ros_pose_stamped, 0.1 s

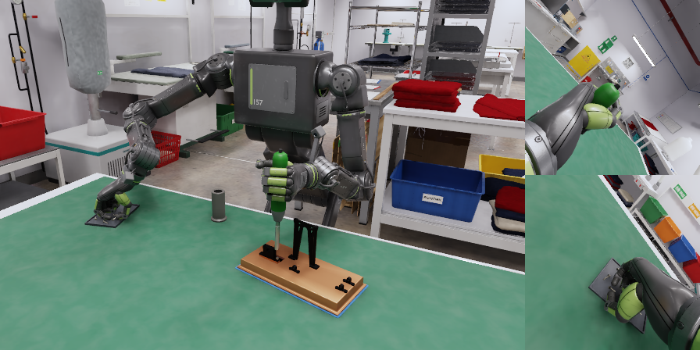R 500 -308 0, 0 0 -100, 44 -90 0, 3, tips 17 33 107, 19 60 108, 6 43 74, -10 40 66, -21 39 60. L 546 171 252, 59 -80 9, -79 -60 -14, 0, tips 36 -62 103, 20 -36 71, 5 -35 70, -9 -30 67, -21 -29 65. Base. Camera 1270 567 562, -83 -42 -36, -46 89 1
right_pose: {position: {x: 0.5001, y: -0.3082, z: 0.0003}, orientation: {x: -0.974, y: -0.228, z: -0.001, w: 0.000}}
right_gripper: {position: 0.0030}
right_thumb: {thumb_x: 0.0174, thumb_y: 0.0335, thumb_z: 0.1067}
right_index: {index_x: 0.0185, index_y: 0.0599, index_z: 0.1083}
right_middle: {middle_x: 0.0061, middle_y: 0.0432, middle_z: 0.0740}
right_ring: {ring_x: -0.0097, ring_y: 0.0402, ring_z: 0.0662}
right_little: {little_x: -0.0209, little_y: 0.0388, little_z: 0.0599}
left_pose: {position: {x: 0.5463, y: 0.1707, z: 0.2517}, orientation: {x: 0.580, y: -0.347, z: 0.680, w: 0.284}}
left_gripper: {position: 0.0000}
left_thumb: {thumb_x: 0.0356, thumb_y: -0.0625, thumb_z: 0.1032}
left_index: {index_x: 0.0197, index_y: -0.0356, index_z: 0.0705}
left_middle: {middle_x: 0.0054, middle_y: -0.0346, middle_z: 0.0704}
left_ring: {ring_x: -0.0090, ring_y: -0.0303, ring_z: 0.0668}
left_little: {little_x: -0.0213, little_y: -0.0287, little_z: 0.0651}
base: {forward: 0.0000, left: 0.0000, turn_left: 0.000}

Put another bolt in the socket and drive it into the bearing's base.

right_pose: {position: {x: 0.4995, y: -0.3082, z: -0.0019}, orientation: {x: -0.974, y: -0.228, z: -0.001, w: 0.000}}
right_gripper: {position: 0.0000}
right_thumb: {thumb_x: 0.0174, thumb_y: 0.0385, thumb_z: 0.1067}
right_index: {index_x: 0.0185, index_y: 0.0549, index_z: 0.1083}
right_middle: {middle_x: 0.0058, middle_y: 0.0434, middle_z: 0.0736}
right_little: {little_x: -0.0207, little_y: 0.0388, little_z: 0.0601}
left_pose: {position: {x: 0.5462, y: 0.1707, z: 0.2522}, orientation: {x: 0.582, y: -0.348, z: 0.678, w: 0.283}}
left_thumb: {thumb_x: 0.0343, thumb_y: -0.0655, thumb_z: 0.1012}
left_index: {index_x: 0.0214, index_y: -0.0446, index_z: 0.0575}
left_middle: {middle_x: 0.0049, middle_y: -0.0447, middle_z: 0.0550}
left_ring: {ring_x: -0.0108, ring_y: -0.0423, ring_z: 0.0498}
left_little: {little_x: -0.0222, little_y: -0.0388, little_z: 0.0471}
base: {forward: 0.0000, left: -0.0001, turn_left: 0.000}
